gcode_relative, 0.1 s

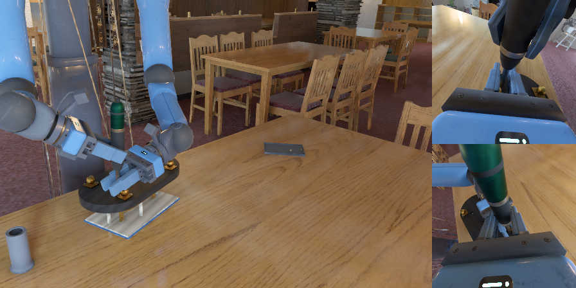R 526 -108 218, 10 84 -53, 99 -14 -5, 30. L 525 -127 138, 22 -94 -27, -97 -25 8, 20. Base. Camera 1291 -403 573, -74 55 -38, 58 81 3

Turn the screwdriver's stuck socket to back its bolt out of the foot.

T1 G91 G1 X0.5 Y-0.9 Z1.1 A0.0 B0.0 C0.0 S0.4
T2 G91 G1 X-0.9 Y0.2 Z-0.1 A-0.2 B-0.3 C-3.7 S19.9
